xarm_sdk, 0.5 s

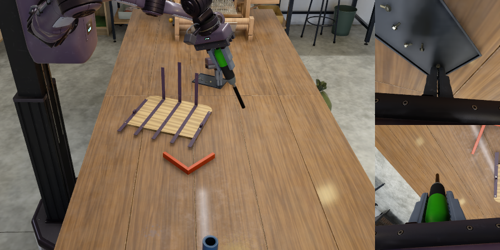R 582 -271 1146, 42 0 -91, -79 50 -36, 30. L 620 302 777, 8 -29 -96, 96 29 -1, 2. Base. Camera 469 -1315 1655, 0 82 -57, 100 0 0
right.set_servo_cartesian([581.9, -271.2, 1145.7, -158.4, 12.2, -117.6])
right.set_gripper_position(232)
left.set_servo_cartesian([620.2, 301.5, 777.4, -179.4, 17.2, 107.1])
left.set_gripper_position(13)
base.move(0.0, 0.0, 0.0)

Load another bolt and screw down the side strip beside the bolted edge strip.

right.set_servo_cartesian([581.6, -271.0, 1146.4, -158.3, 12.2, -117.6])
right.set_gripper_position(0)
left.set_servo_cartesian([619.1, 301.5, 775.9, -179.2, 17.1, 107.2])
left.set_gripper_position(0)
base.move(0.0, -0.1, 0.0)
